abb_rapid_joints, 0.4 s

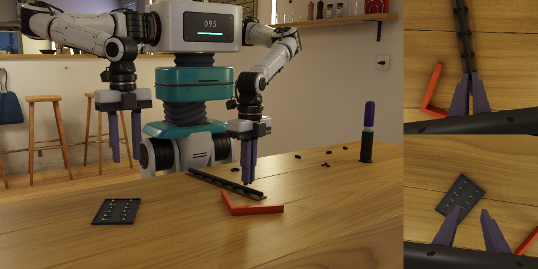R joints 95 78 -110 110 -94 75 -148, 391 -400 136, 0 0 -100, -1 100 0, 41. L joints 82 -11 -114 54 -83 67 -104, 477 -84 51, 0 0 -100, -17 98 0, 7. Torso joints 408. Base. Camera 1261 -707 379, -84 51 -20, 52 86 0
T_ROB_R: MoveAbsJ [95.3,77.7,-110.5,109.9,-94.0,74.9,-147.9], vmax, fine, tool0;
T_ROB_R: g_MoveTo 40.7;
T_ROB_L: MoveAbsJ [81.9,-11.2,-113.6,54.3,-83.2,67.3,-104.3], vmax, fine, tool0;
T_ROB_L: g_MoveTo 6.9;
Set_torso [407.6];
Set_base [0.0,0.0,0.0];

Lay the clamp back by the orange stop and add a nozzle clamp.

T_ROB_R: MoveAbsJ [95.3,77.5,-110.5,109.8,-94.2,75.4,-147.1], vmax, fine, tool0;
T_ROB_L: MoveAbsJ [81.0,-11.8,-113.9,52.9,-83.3,67.2,-105.3], vmax, fine, tool0;
T_ROB_L: g_MoveTo 0.0;
